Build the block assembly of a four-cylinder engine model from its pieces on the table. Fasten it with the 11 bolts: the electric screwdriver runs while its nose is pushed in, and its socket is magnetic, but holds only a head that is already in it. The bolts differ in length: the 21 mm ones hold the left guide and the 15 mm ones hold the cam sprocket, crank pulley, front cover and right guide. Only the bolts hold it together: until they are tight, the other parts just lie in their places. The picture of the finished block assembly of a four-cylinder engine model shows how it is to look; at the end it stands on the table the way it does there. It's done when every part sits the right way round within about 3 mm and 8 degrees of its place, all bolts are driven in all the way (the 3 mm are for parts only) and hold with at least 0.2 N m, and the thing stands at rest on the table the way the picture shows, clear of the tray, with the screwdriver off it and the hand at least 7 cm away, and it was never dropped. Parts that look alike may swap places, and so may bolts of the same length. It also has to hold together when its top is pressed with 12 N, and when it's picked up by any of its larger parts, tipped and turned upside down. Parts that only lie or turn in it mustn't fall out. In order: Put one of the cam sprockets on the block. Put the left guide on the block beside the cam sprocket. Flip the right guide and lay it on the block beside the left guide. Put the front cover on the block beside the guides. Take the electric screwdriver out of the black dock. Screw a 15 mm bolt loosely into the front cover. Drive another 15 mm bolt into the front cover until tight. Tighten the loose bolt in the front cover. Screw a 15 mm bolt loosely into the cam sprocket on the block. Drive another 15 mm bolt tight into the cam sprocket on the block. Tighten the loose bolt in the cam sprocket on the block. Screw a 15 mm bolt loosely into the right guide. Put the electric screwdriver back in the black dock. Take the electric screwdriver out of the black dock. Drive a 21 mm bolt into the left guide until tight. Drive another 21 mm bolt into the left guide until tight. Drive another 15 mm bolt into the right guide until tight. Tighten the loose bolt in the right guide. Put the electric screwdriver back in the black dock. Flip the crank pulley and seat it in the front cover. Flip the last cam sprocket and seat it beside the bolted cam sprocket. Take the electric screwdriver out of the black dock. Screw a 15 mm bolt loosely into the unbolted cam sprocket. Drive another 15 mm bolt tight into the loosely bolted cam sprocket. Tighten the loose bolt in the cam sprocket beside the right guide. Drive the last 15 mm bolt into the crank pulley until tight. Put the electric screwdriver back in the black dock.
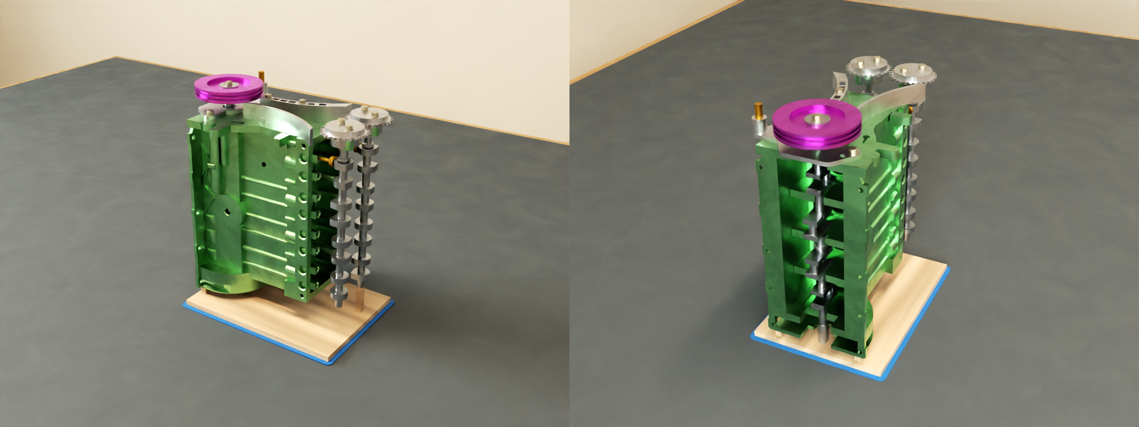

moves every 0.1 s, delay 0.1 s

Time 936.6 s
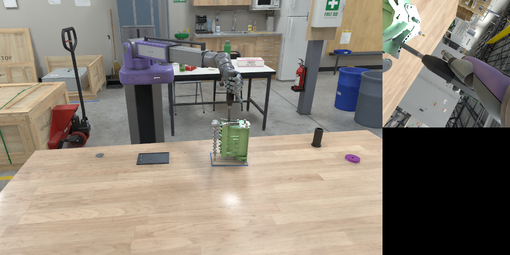C525 R534583509448530420585510448000t565596579i521543588m505533581r489530576l472539572e518561580

R499499501500499499500
hold
R499500501
hold
R499500500
